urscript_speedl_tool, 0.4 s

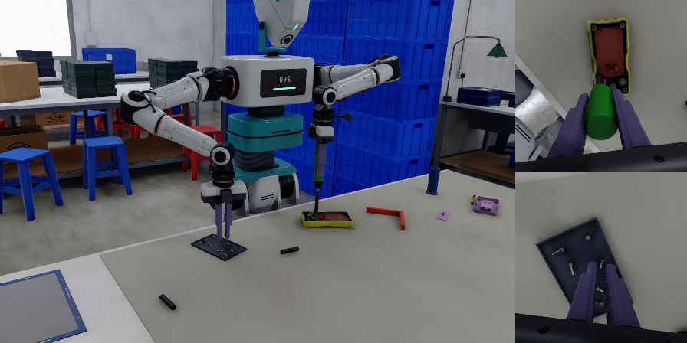R -90 606 1244, 0 100 1, 95 0 30, 13. L 220 458 1439, -1 100 -1, 11 0 -99, 32. Base. Camera 1401, 1 31 95, 100 -3 0

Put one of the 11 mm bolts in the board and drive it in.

speedl(in_tool([-0.006, -0.012, 0.012, 0.00, 0.00, 0.74]), a=5) # right
rq_move(231) # right
speedl(in_tool([0.000, 0.000, 0.000, 0.00, 0.00, 0.00]), a=5) # left
rq_move(255) # left
set_base([0.000, 0.000, 0.000])
